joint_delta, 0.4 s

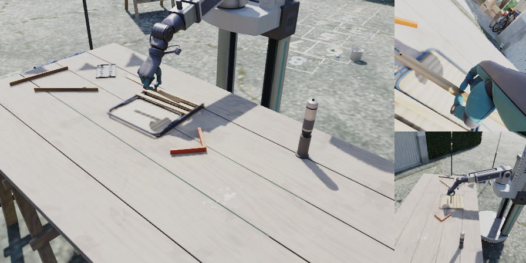R joints -9 78 66 -1 -46 4, 665 118 104, -10 2 -99, 99 11 -10, 0, tips 18 34 105, 19 61 104, 7 32 72, -8 29 65, -17 31 58. Torso joints 691. Base. Camera 1574 1206 853, -61 -56 -56, -68 73 1

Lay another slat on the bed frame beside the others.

R498471506498529503500t500505497i501496498m500500500r500501499l501500501
